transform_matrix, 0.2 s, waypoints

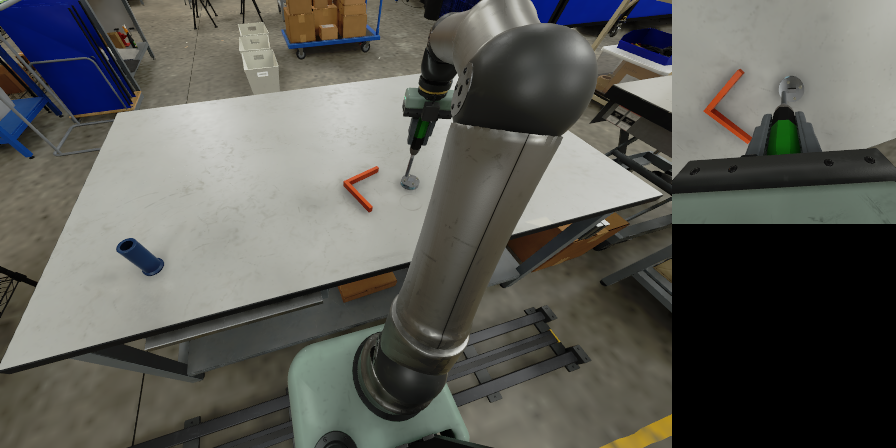R 505 -222 161, 1 0 -100, -35 -94 0, 27. Base. Camera 4 131 550, 58 -15 -80, -25 -97 0
matrix: 0.935 -0.354 0.009 0.505 -0.354 -0.935 0.000 -0.222 0.008 -0.003 -1.000 0.161; gripper: 0.027
base: 0.000 0.000 0.000

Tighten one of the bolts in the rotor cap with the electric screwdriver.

matrix: 0.935 -0.353 0.003 0.501 -0.353 -0.935 0.011 -0.219 -0.001 -0.011 -1.000 0.154; gripper: 0.000
